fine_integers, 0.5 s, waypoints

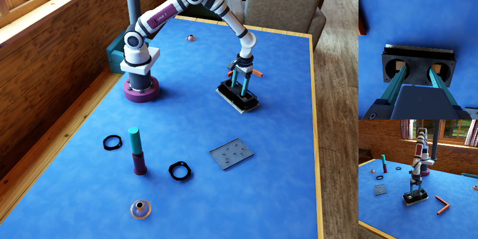R 448 100 55, 0 -1 -100, 77 -64 0, 57. Camera 486 -901 814, -22 67 -71, 95 31 0
44801,10013,5468,28446,13243,-68,5746

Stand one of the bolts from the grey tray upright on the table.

44804,10018,6397,28435,13240,-70,5388
